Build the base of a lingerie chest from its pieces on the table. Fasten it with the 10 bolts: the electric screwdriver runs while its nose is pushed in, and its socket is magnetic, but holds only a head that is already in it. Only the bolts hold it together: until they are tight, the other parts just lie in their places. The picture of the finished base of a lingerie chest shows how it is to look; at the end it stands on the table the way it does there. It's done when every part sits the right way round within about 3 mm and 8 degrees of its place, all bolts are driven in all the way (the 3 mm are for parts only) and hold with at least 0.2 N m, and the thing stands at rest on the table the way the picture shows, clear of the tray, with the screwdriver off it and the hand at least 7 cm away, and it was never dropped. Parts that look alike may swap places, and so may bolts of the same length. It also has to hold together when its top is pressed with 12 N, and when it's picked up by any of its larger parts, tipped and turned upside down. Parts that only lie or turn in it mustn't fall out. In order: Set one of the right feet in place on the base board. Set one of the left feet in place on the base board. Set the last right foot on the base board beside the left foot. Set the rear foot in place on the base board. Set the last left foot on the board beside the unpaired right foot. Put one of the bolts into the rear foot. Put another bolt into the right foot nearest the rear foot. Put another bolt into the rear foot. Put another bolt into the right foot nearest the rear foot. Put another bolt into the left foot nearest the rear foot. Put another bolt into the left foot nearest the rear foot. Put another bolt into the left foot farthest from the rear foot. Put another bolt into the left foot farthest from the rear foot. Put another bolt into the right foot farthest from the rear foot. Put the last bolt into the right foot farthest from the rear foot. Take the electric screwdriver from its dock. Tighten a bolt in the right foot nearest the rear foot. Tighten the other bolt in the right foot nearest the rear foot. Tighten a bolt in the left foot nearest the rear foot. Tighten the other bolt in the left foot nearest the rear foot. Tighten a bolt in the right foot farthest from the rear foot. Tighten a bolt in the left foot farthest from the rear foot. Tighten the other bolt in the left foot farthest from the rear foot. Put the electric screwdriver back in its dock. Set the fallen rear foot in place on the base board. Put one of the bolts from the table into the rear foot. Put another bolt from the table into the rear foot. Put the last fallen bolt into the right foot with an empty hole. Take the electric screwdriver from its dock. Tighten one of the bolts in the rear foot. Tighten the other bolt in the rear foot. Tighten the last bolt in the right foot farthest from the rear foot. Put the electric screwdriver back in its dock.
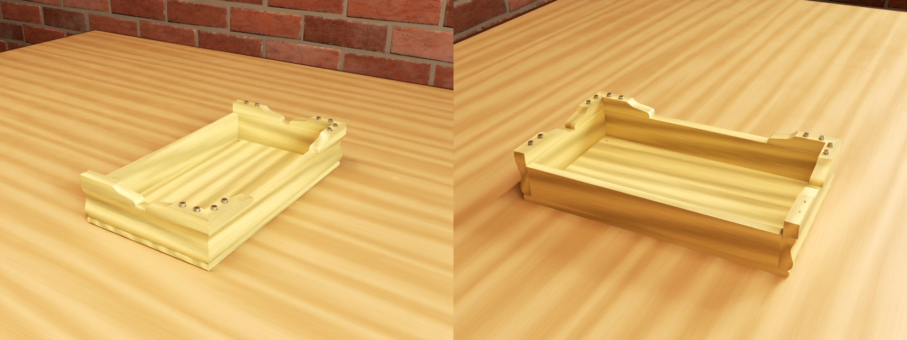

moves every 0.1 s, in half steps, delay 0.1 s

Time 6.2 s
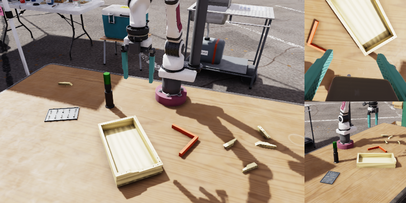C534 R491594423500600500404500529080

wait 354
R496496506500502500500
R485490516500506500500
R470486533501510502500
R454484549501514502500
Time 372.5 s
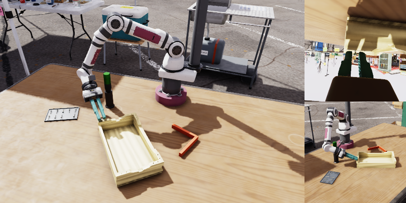C534 R451651440542544420589499546011

hold
hold
hold
hold
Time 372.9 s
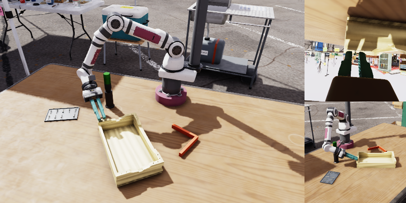C534 R451651440542544420589499546011

hold
hold
hold
hold
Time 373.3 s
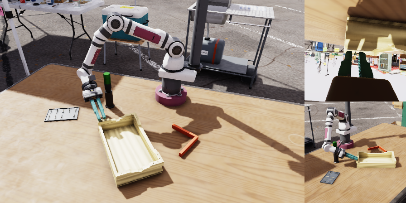C534 R451651440542544420589499546011

hold
hold
hold
hold
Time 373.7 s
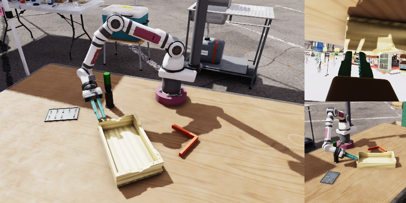C534 R451651440542544420589499546011

hold
hold
hold
hold
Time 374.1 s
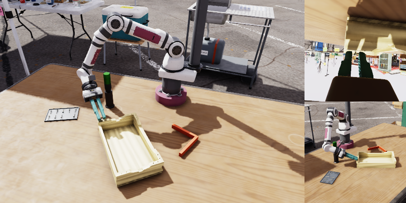C534 R451651440542544420589499546011

hold
hold
hold
hold
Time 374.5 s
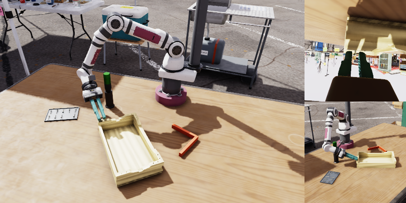C534 R451651440542544420589499546011

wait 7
R498494501502500499500
R494486502504500500500
R483476511512500504500
R468470518524502506504
R447470530538502509500
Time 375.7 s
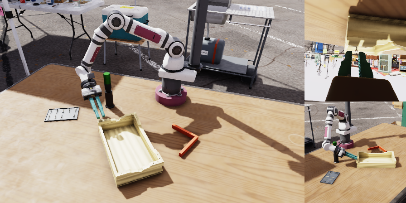C534 R449648441542547422589498546011

R428476542552504513500
R415488553559506516500
R405498559565508520497
R399508561566510522500
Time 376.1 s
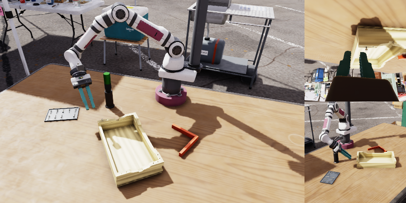C534 R436643450535573441590490542015

R395516563565512525500
R397528562564512527507
R398538559564512529500
R407546554563512530500
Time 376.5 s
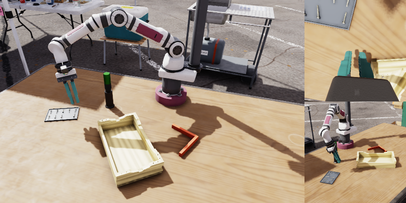C534 R415646463519596477595488530012

R418554550558512529500
R434556542548510527500
R454554530536506523500
R472542517523504515500
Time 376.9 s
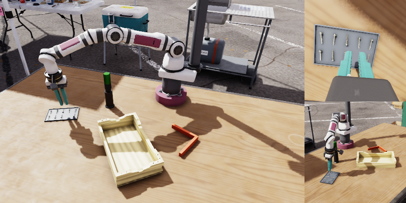C534 R399655473501599515598496519012

R486530507512502508500
R494518502506500504500
hold
hold
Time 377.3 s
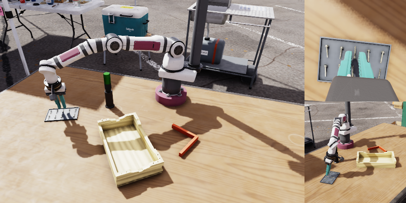C534 R395662475495596526599501517012

hold
hold
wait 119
R500504500
R501512497
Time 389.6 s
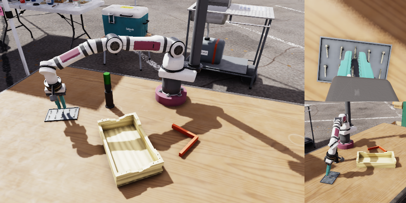C534 R395662475495596526599501517012

R501518497
R501522497500498500500
R499520498
R500516500
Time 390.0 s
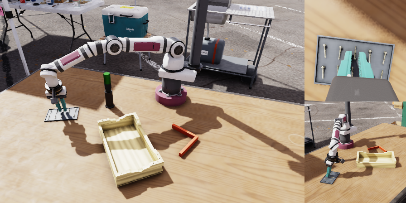C534 R395666475494596526598501517012

R500510500
hold
R500504500500500500495
hold
hold
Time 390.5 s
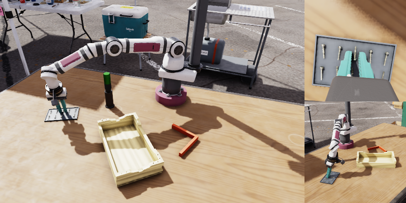C534 R395667475494596526598501518012

hold
R498504501500500500497
hold
hold
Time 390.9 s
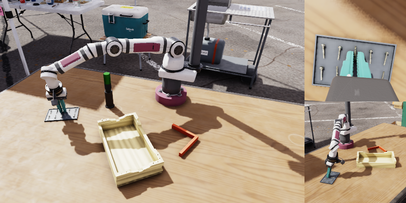C534 R395667475495596526598501518006

hold
hold
hold
hold
hold
hold
hold
hold
hold
hold
R500504500
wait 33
R502496499
R504486499499498496500
R513466495496494489500
R528450494492488479500
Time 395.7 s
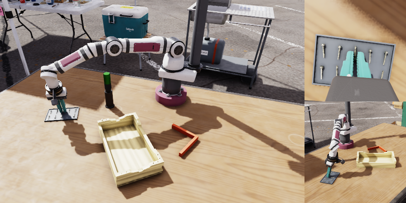C534 R396666475495596526598500518006

R549440488488480468500
R571436484484474457500
R590440479479470450500
R604446476475470450500
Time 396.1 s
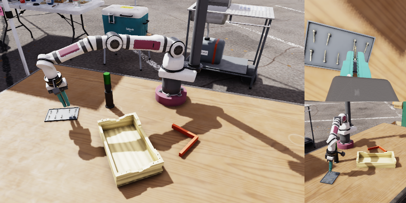C534 R404655472512597519593483531006

R612454475470470449500
R617462475467470451500
R619470475465472451500
R620474472461474453500
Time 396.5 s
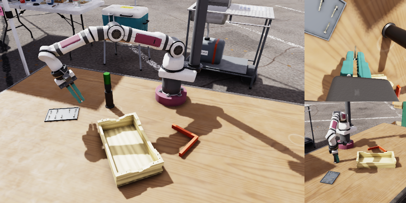C534 R426646467540591506574463556006

R618480473459474453500
R616484474455476455500
R617490471452480456500
R617496471450482459500
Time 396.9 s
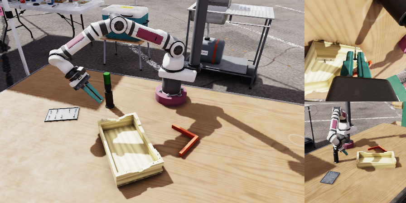C534 R450642461566575492550464578006

R611504471450484463500
R602512475451488465500
R582518480457492471500
R563522485466494478500
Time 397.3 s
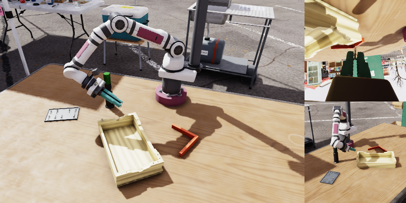C534 R473643455584550479534483593006

R540522492478496487500
R519518495488498492500
R507512497
hold
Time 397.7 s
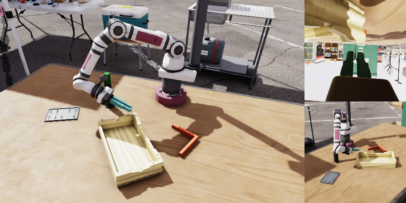C534 R482647453589536474529496596006

hold
hold
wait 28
R499502503499500498500
R500504504499500496500
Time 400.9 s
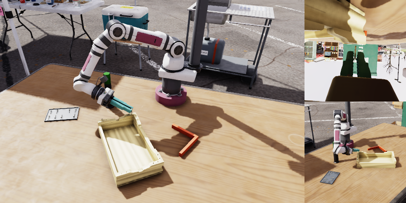C534 R482648452590536474529496596006

R499506503
R500506500
hold
R502502499
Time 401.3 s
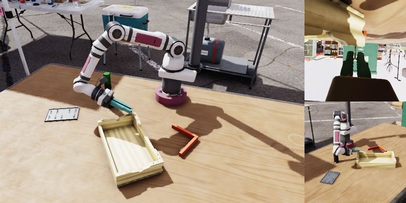C534 R482649453590534474529497596006

R501502502
hold
R498502501
hold
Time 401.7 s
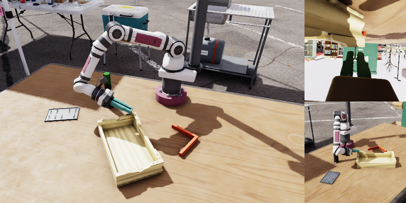C534 R482649453590534474529497596006

hold
hold
R500502500
R500504500
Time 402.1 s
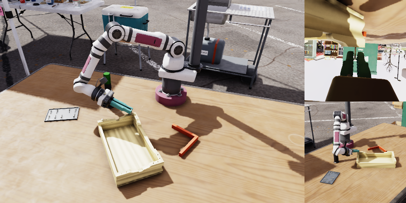C534 R482650453590534474529497596006

hold
hold
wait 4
R500502500
R500504500
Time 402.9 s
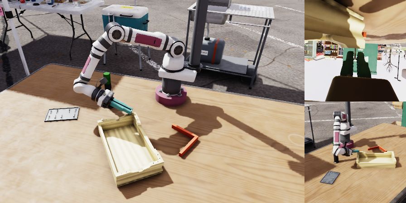C534 R482650453590534474529497596006

R500504500
R500504500500500500505
hold
hold
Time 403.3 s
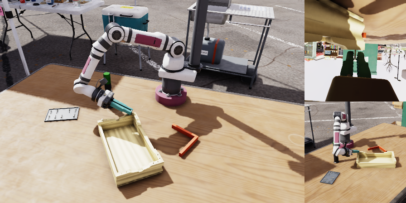C534 R482651453590534474529497596006

hold
hold
hold
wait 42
R500496500
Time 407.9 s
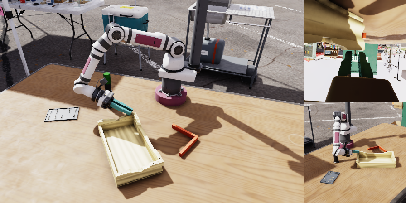C534 R482651453590534474529497596011

R497488499496500501500
R489478498489500506500
R475470496479498512500
R459466498467494521504
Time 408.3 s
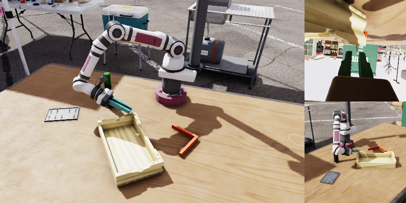C534 R480648453589536472529502596011

R442468500454492530500
R430472503446488537500
R420476504441486543500
R416484510443484547497
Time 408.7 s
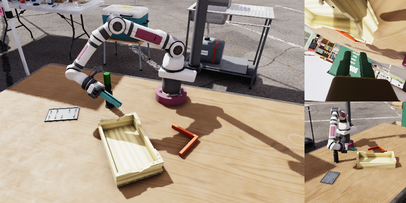C534 R468641453582545465517539590015

R414490515444482551500
R413494520447478552507
R414500522449476553500
R415506523452476554500
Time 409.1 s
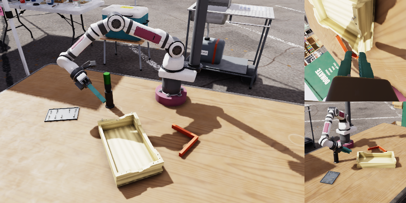C534 R450639456570556456486571569012

R414512528453474556500
R415516530456472559500
R418522531460472560500
R420526532463470561500
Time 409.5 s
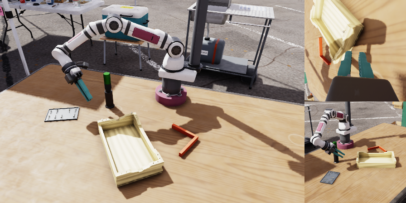C534 R433641462555566448445575537012

R420532537466468562500
R423536535468468563500
R425540534471466564500
R429546533475466565500
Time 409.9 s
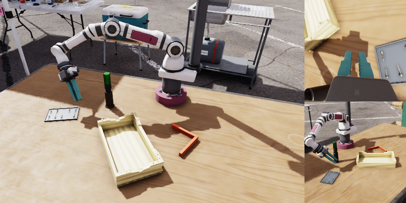C534 R417647469538572442413549505012

R435550531481468563500
R445550525486472554500
R460546519491478544500
R474540512494486530500
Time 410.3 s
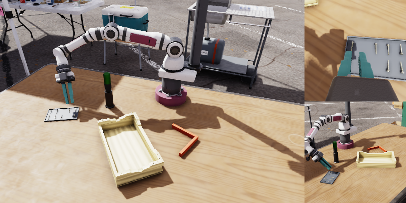C534 R405656475521577439403511479012

R488528507497494516500
R494516502498498507500
hold
hold
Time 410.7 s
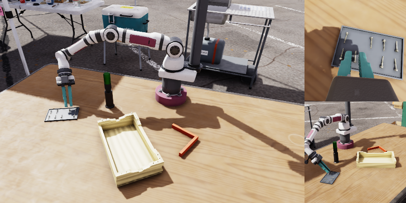C534 R403661476516577438403500474012

hold
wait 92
R500502500
R500508500
R499514498
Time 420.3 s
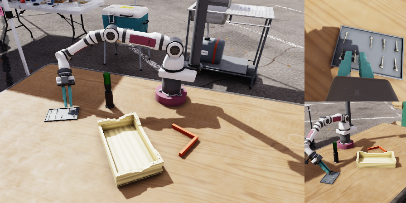C534 R403661476516577439403500474012

R499520498
R499524498
R499520498500498500500
R499514498
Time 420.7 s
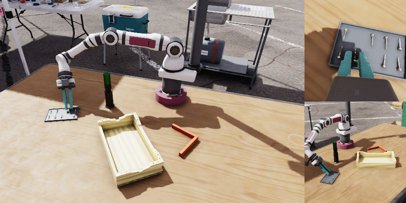C534 R403666476516577439403500474012

R500508500
R500506500501502502495
hold
R500506500502500499495
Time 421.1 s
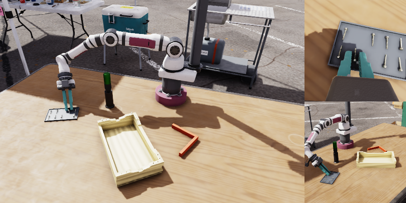C534 R403666476516577438403500474013

hold
R499506498501500502497
hold
hold
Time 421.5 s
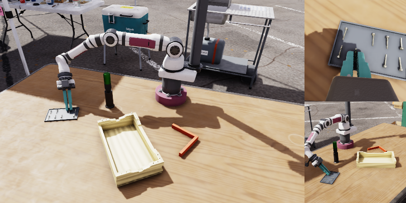C534 R403666476517577439403500474006

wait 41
R499500498
R501490497503500503500
R505474496509498507500
R512456493516496513500
R524444485523494521500
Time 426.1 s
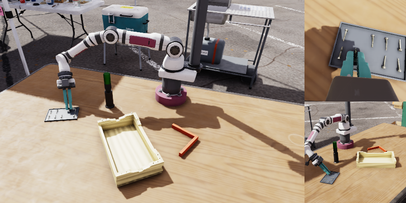C534 R403664475515579441404498474006

R537436478532494529500
R549438471540490532500
R557444464544488533500
R564452459546488532500
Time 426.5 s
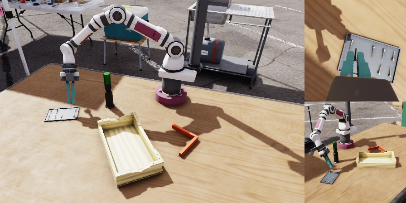C534 R410652471501591459406486468006

R569460457547488529500
R574468453548486527500
R575474448548486525500
R575480448550486524500
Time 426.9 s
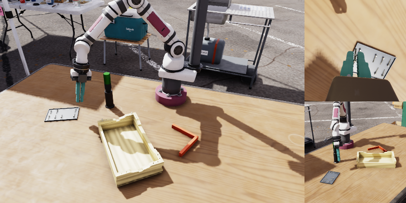C534 R424644462482598490413479454006

R577486450552488523500
R575494450551488522500
R573500451552490519500
R570508452549492518500
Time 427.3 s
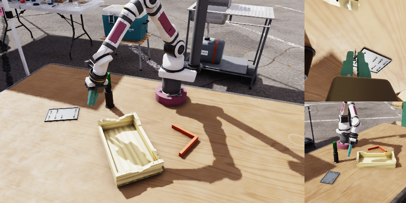C534 R440641452466592521422484440006

R566520458546492515500
R555526464540494511500
R540528474531496508500
R522524485518498504500
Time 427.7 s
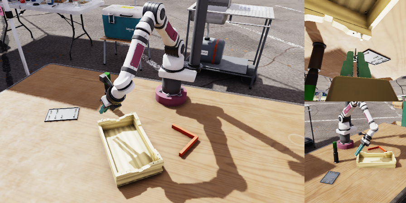C534 R453644443454576547426497432006

R511518494
R504510499502500499500
hold
hold
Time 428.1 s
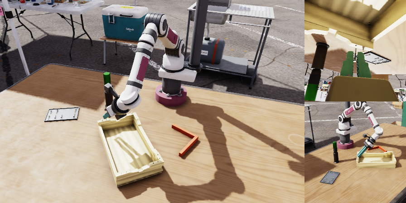C534 R456648441453571553427502432006

hold
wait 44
R500502500
R501506502
R501506502
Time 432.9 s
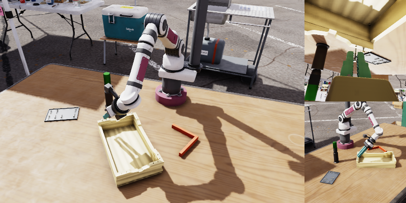C534 R456649441453571552427502432006

R500506500
hold
R498504501
R498502501
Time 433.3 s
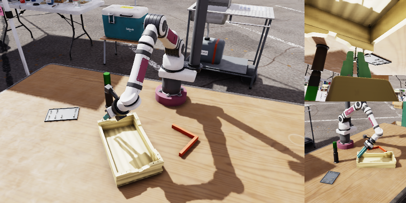C534 R456650442453571553427502432006

R499502498
R501500497
R502500499
R503500501
